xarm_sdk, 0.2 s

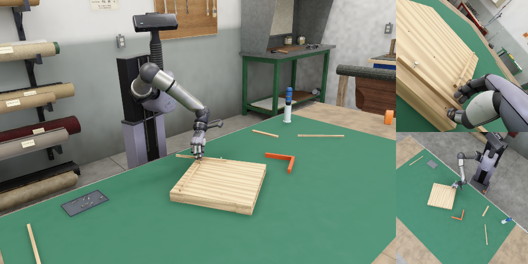R 502 -248 51, 10 -5 -99, 23 -97 8, 19, tips 13 24 104, 20 55 105, 5 55 105, -8 34 55. Base. Camera 1247 -1236 654, -56 74 -37, 81 59 -4
arm.set_servo_cartesian([501.8, -247.5, 51.4, 175.6, -4.7, 13.8])
arm.set_gripper_position(201)
arm.move_thumb(13.0, 23.7, 104.2)
arm.move_index(19.8, 55.2, 105.5)
arm.move_middle(5.0, 55.5, 105.0)
arm.move_ring(-8.3, 34.2, 55.4)
base.move(0.0, 0.0, 0.0)

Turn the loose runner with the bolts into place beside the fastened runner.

arm.set_servo_cartesian([501.4, -247.9, 50.5, 175.7, -4.7, 13.8])
arm.set_gripper_position(202)
arm.move_thumb(12.5, 24.3, 104.2)
arm.move_index(19.8, 53.8, 105.5)
arm.move_middle(5.0, 55.1, 104.8)
arm.move_ring(-8.3, 34.2, 55.5)
base.move(0.0, 0.3, 0.0)
